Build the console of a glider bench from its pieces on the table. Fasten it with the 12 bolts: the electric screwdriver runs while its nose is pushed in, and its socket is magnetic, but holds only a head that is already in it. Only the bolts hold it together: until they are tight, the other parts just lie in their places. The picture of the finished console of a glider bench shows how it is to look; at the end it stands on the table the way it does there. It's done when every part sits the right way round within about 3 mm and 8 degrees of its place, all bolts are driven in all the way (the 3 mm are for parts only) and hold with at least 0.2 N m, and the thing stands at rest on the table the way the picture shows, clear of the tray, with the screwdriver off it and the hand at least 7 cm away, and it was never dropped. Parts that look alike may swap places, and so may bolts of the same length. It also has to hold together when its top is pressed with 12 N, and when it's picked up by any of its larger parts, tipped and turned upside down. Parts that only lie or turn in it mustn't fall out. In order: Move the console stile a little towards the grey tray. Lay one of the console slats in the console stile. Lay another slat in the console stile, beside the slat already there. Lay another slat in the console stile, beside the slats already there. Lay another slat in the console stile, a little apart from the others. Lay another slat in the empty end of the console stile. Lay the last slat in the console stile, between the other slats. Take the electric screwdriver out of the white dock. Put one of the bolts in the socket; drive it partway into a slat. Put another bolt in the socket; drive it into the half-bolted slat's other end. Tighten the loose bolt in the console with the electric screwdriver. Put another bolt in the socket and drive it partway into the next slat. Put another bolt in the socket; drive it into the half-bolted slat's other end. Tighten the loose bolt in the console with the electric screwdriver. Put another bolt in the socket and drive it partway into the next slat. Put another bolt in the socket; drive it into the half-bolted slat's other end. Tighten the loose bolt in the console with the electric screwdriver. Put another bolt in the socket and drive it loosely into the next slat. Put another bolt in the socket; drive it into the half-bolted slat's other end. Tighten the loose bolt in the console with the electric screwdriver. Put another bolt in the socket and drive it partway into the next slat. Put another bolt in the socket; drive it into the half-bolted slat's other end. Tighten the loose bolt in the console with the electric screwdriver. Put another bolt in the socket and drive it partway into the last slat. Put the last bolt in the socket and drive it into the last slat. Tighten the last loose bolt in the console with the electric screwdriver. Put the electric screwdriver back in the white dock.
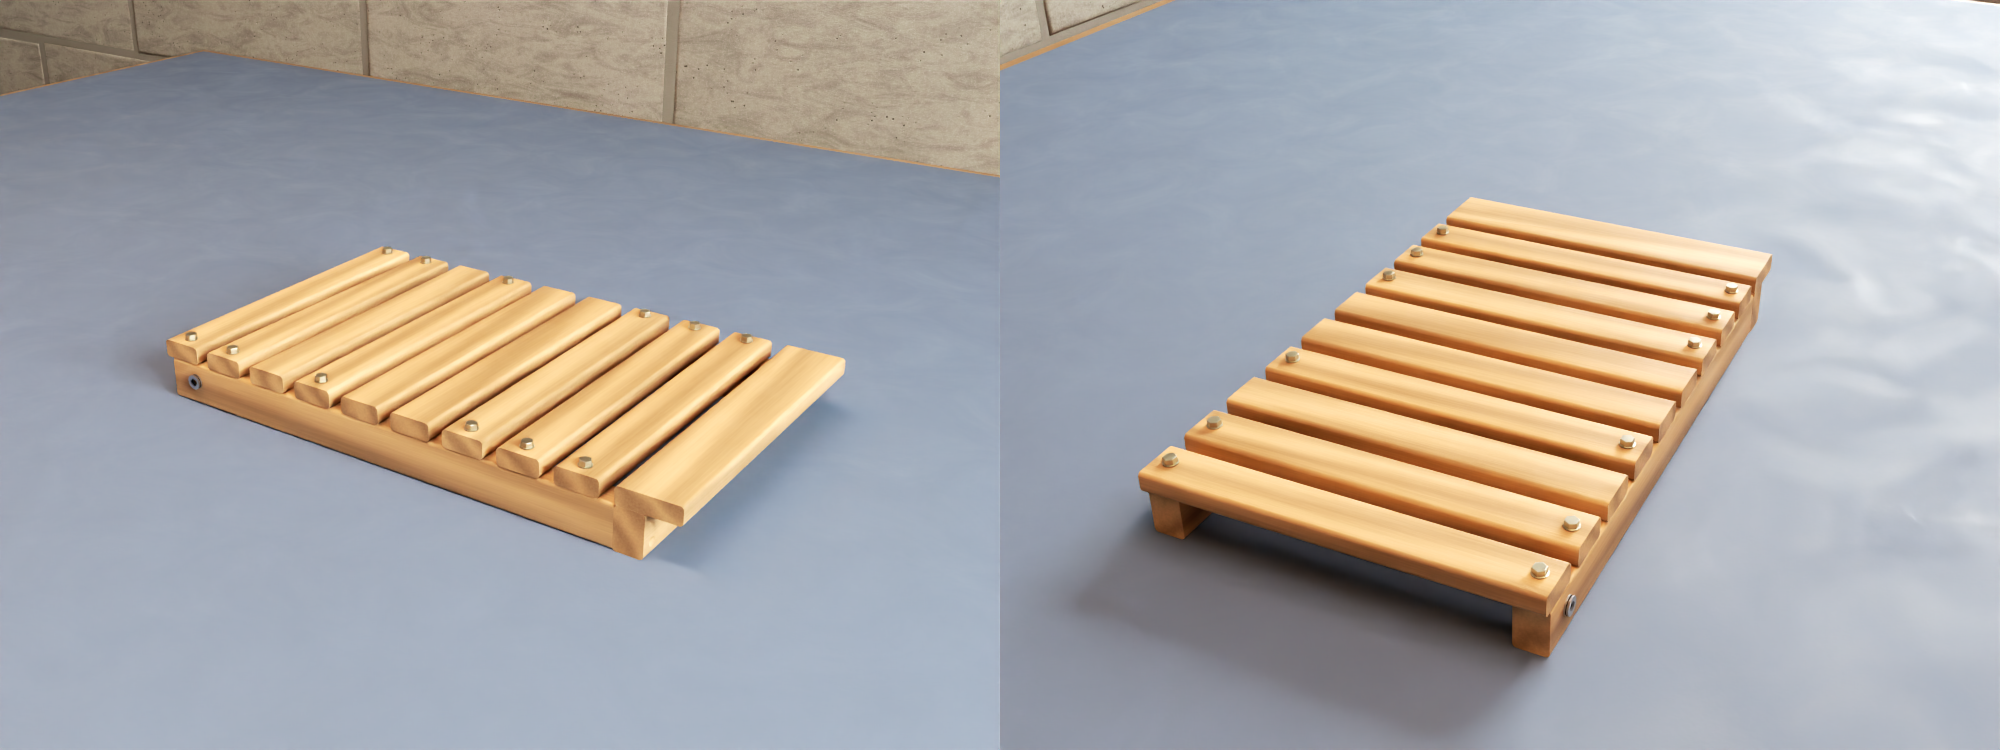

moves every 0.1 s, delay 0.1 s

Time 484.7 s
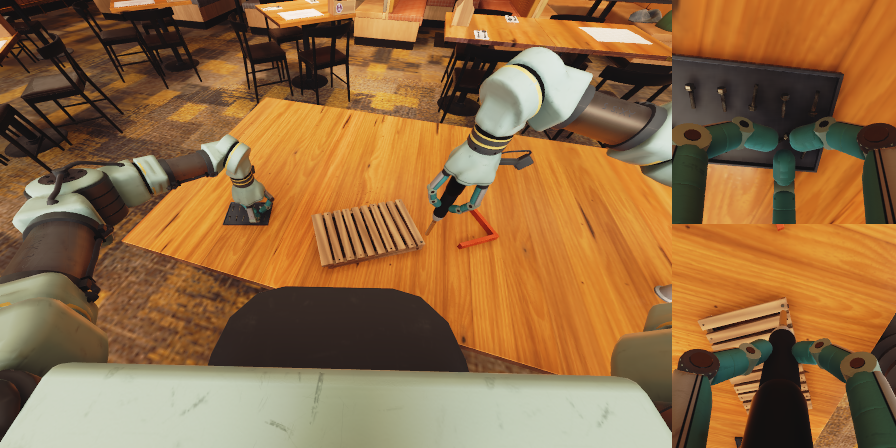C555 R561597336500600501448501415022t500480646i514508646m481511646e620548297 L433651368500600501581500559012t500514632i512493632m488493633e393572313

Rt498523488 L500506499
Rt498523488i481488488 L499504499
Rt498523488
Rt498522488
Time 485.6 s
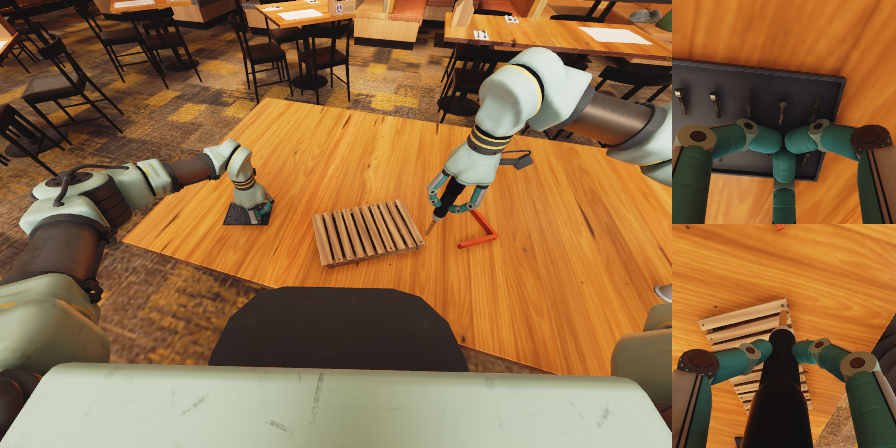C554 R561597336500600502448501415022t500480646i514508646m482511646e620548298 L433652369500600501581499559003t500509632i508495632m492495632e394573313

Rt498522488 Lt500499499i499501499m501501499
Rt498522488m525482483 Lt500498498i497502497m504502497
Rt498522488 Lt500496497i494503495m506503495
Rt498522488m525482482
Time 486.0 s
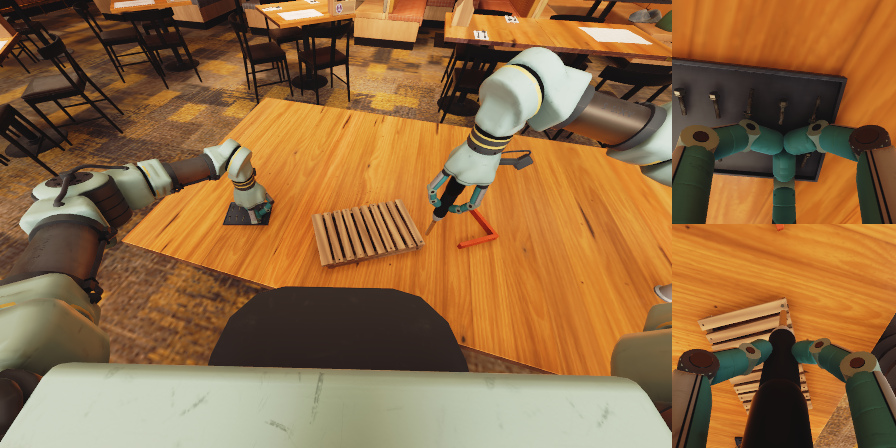C554 R561597336500600501448501415022t500480646i514508646m481511646e620548298 L433652369500600501581499559000t500508631i507495631m493496631e394573313

Rt498522488 L499497498
Rt498522488 L499488498m505503497
Rt498522488 L499480499
Rt498522488 L499474500
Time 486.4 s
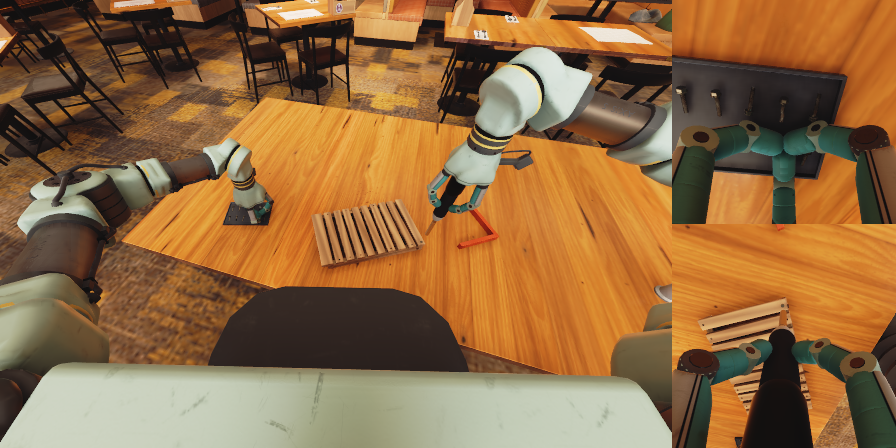C555 R561597336500600501448501415022t500480646i514508646m481511646e620548297 L433649368500600501581500559000t500508632i507495631m493496631e393572312

Rt498522488 L500478499
Rt498522488 L500486499t500496497
Rt498522488
Rt498522488
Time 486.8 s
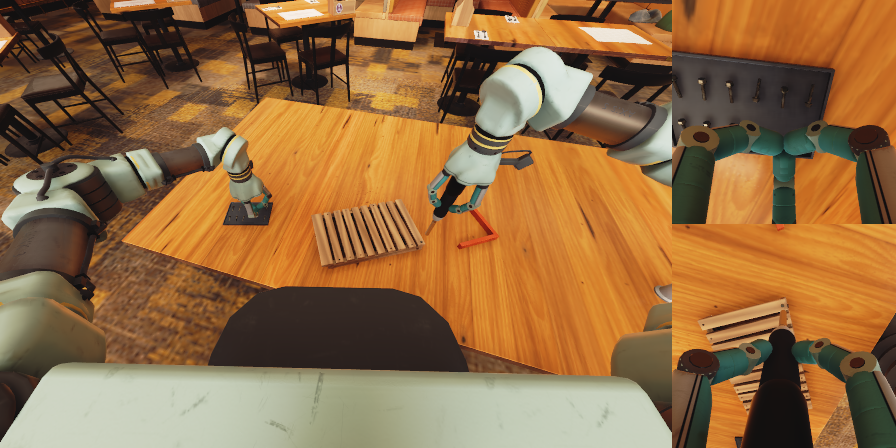C554 R561597336500600502448501415022t500480646i514508646m481511646e620548298 L433644369500600501581500559000t500508632i507495631m493496631e392568313

Rt498522488
Rt498522488
Rt498522488
Rt498522488
Rt498522488
Rt498522488
Rt498522488
Rt498522488
Rt498522488
Rt498522488
Rt498522488
Rt498522488
Rt498522488 Li495504497
Rt498522488 L503499493500499499500
Rt498522488 L508499482500496499500
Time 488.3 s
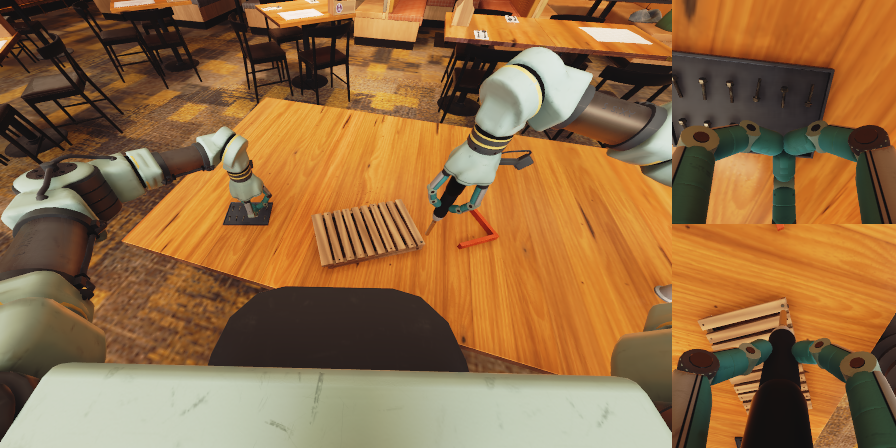C555 R561597336500600501448501415022t500480646i514508646m481511646e620548297 L433644369500600501581500559000t500508632i507496631m493496631e392569313

Rt498522488 L514500469500493500500
Rt498522488 L519501459499490500500m505503496
Rt498522488 L523502453499489500500
Rt498522488 L524503450499488500500
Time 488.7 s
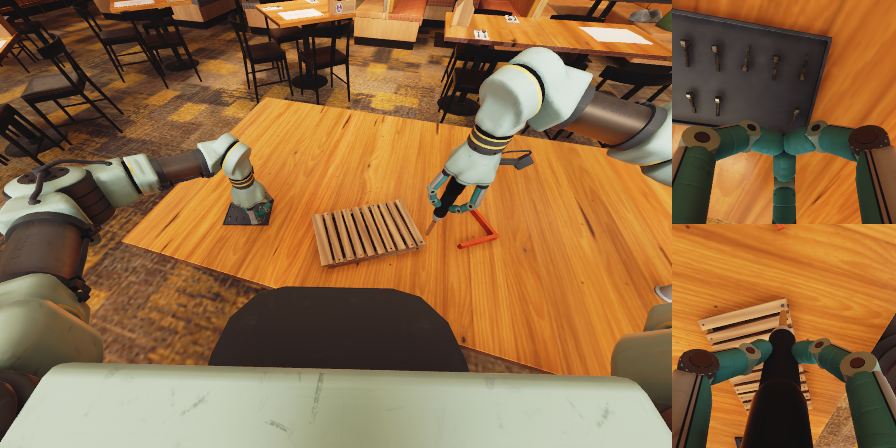C555 R561597336500600501448501415022t500480646i514508646m481511646e620548297 L439645357500600500575500566000t500508632i507496632m493496631e388570310

Rt498522488 L521507454500489500500
Rt498522488 L517512463500491499500
Rt498522488 L511516476500494499500i496504497
Rt498522488 L506518486
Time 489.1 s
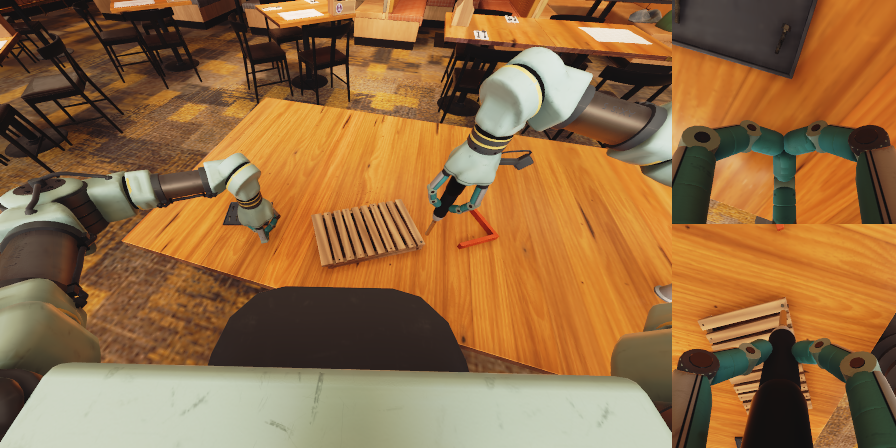C554 R561597336500600502448501415022t500480646i514508646m481511646e620548298 L445648345501600500568499574000t500508632i507496632m493496631e386574307

Rt498522488 L502514493t500498498i498502498m503502498
Rt498522488 L500508497t500499500i499500500m501500500
Rt498522488 Lt500501500i501499500m499499500
Rt498522488 Lt500503500i502498500m497498500
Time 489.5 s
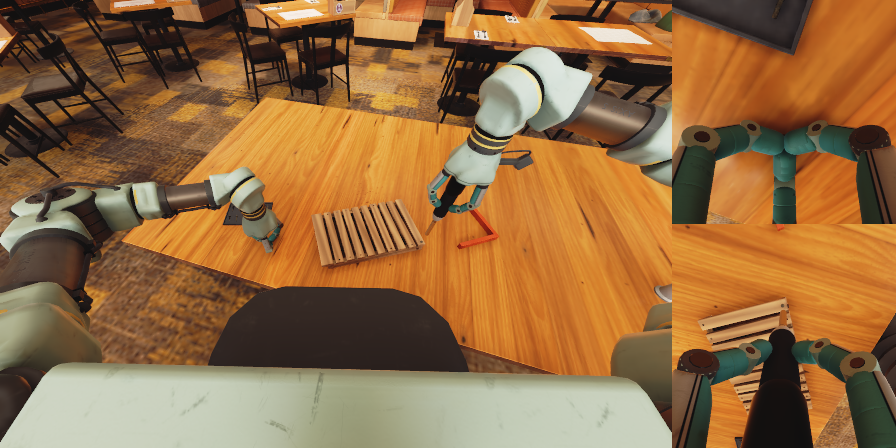C554 R561597336500600501448501415022t500480646i514508646m481511646e620548298 L446652343501600500566499575002t500509632i507495632m492496632e387577307

Rt498522488 Lt500504500i504498500m496498500
Rt498522488 Lt500504500
Rt498522488 Lt500503500i503499500
Rt498522488 Li502499500
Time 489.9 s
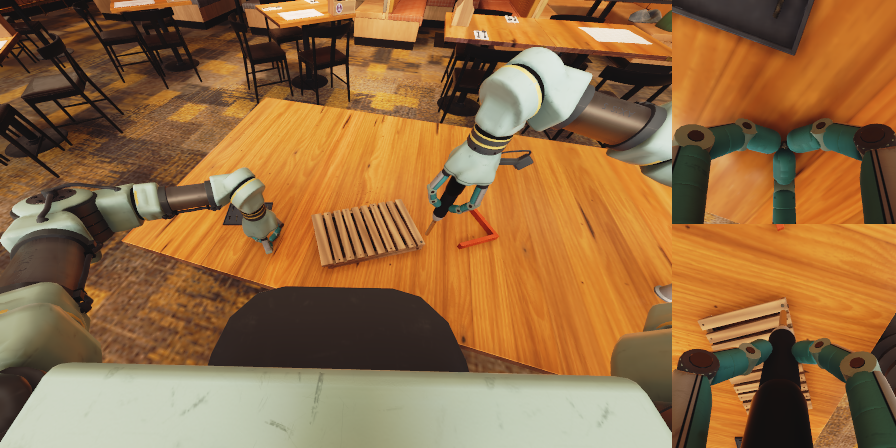C554 R561597336500600501448501415022t500480646i514508646m481511646e620548298 L446652343501600500566499575009t500513632i511494632m489494632e387577307

Rt498522488i481489487 Lm499499500
Rt498522488
Rt498522488 L499494499500501500500
Rt498522488i481489488 L499487498500504500500
Rt498522488 L498482497500515500500t500501500
